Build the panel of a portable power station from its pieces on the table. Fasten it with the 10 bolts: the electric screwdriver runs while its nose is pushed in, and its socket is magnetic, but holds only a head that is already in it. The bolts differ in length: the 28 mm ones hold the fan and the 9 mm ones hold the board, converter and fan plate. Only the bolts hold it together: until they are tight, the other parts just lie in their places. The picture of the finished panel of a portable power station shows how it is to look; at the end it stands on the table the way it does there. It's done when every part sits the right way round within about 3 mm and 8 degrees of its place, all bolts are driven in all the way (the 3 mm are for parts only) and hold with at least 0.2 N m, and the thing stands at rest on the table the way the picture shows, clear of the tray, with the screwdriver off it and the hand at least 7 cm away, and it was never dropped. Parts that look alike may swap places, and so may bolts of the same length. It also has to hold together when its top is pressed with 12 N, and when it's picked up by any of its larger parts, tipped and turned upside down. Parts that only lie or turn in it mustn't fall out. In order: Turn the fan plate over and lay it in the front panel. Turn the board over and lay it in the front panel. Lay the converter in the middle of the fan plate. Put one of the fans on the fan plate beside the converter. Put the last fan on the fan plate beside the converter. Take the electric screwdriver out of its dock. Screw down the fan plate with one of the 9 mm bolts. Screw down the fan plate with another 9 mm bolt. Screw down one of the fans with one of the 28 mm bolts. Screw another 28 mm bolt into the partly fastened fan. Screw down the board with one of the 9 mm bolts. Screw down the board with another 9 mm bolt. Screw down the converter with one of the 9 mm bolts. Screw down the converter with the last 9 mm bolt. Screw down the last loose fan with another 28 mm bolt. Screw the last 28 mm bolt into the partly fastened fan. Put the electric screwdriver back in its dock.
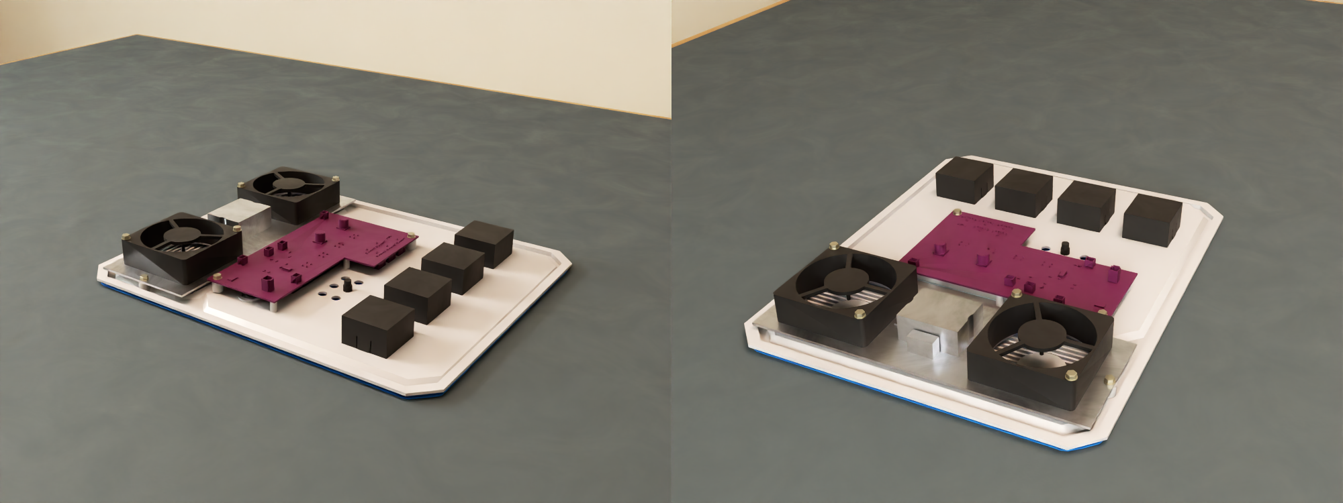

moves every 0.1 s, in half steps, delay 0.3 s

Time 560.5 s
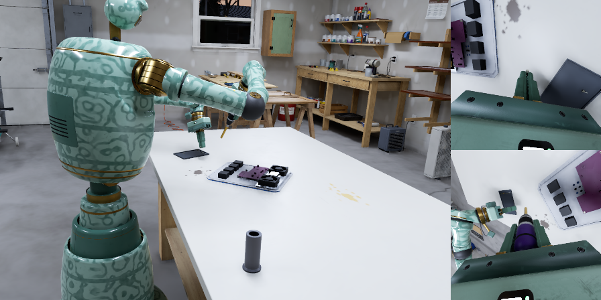C516 R510578644466587536562550439031e523552556 L478622671521588458422541548002e394565695

L525488483469444514500
L525490483467444515500
L525492483467444515500
R500498500 L525492483467444515500
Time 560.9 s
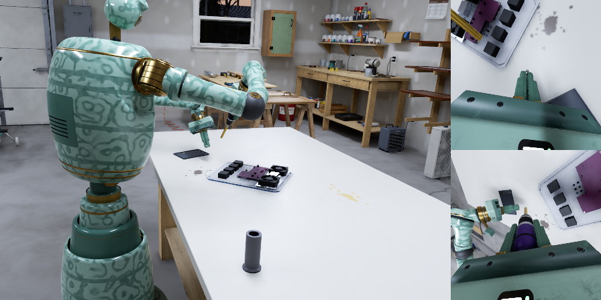C516 R510578644466587536562550439031e523552556 L483620668531582452408538505002e394567694

R498502501 L525494483466446518500
R495510503 L523496484467452515500
R492516506 L520496486472458512500
R488522508 L513496494481470508500
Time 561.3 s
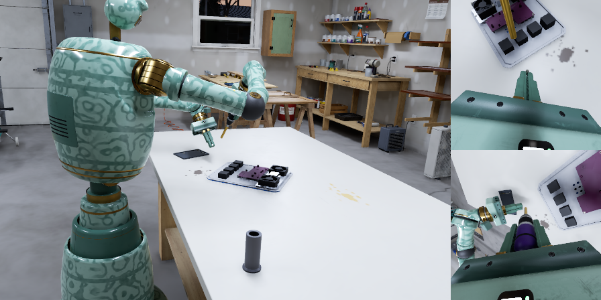C516 R510578644466587536561550439031e523552556 L489619664543574448412522459002e393569693

R487524509 L506498498489484505500
R488520508 L502498499
R493512505 L501498497498498501500
R496504501 L499498498
